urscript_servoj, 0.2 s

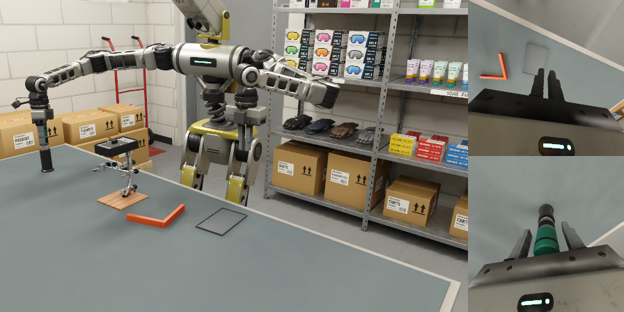R joints 74 70 -86 70 -92 78 -135, 451 -518 134, 0 -1 -100, -71 -70 1, 60. L joints 57 66 -49 111 -98 105 -141, 399 330 232, 0 1 -100, 0 100 1, 10. Torso joints 438. Base. Camera 1419 835 595, -83 -44 -33, -47 88 2
servoj([1.3002, 1.2183, -1.4969, 1.2175, -1.6098, 1.3640, -2.3500]) # right
rq_move(116) # right
servoj([1.0030, 1.1563, -0.8496, 1.9331, -1.7138, 1.8282, -2.4643]) # left
rq_move(233) # left
set_torso([0.438])
set_base([0.000, 0.000, 0.0000])

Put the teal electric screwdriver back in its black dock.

servoj([1.3382, 1.2335, -1.4794, 1.2404, -1.6156, 1.4189, -2.3436]) # right
rq_move(232) # left
